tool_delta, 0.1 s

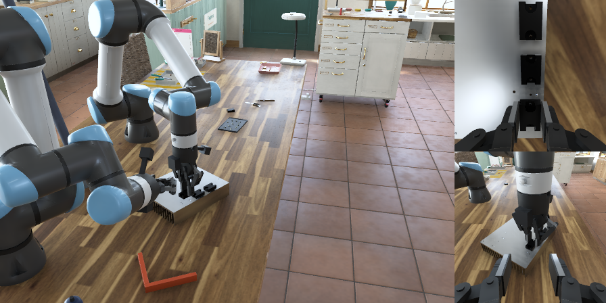R -173 551 910, 20 35 91, 98 0 -21, 44. L -124 682 1090, 1 100 -1, 72 -1 -70, 24. Camera 781, 0 46 89, 100 0 0

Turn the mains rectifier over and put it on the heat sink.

R500500500499499500500 L500500501500500500490
